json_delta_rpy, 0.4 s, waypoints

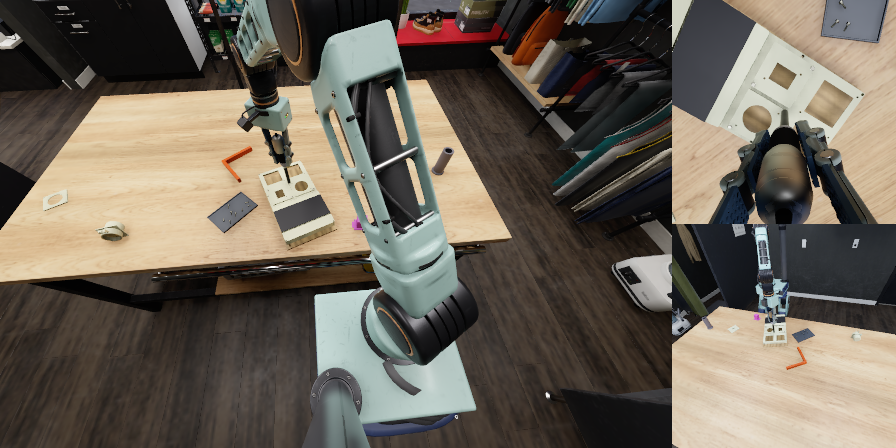R 530 247 926, -1 -1 -100, 39 92 -1, 31. Base. Camera -15 128 1428, 50 -5 -86, -9 -100 0

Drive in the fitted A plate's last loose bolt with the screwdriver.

{"arm": {"position": {"x": 0.0, "y": 0.0, "z": -6.3}, "rotation": {"roll": 0.1, "pitch": 0.0, "yaw": 0.0}, "grip": 0.14}, "base": {"forward": 0.0, "left": 0.1, "turn_left": 0.0}}
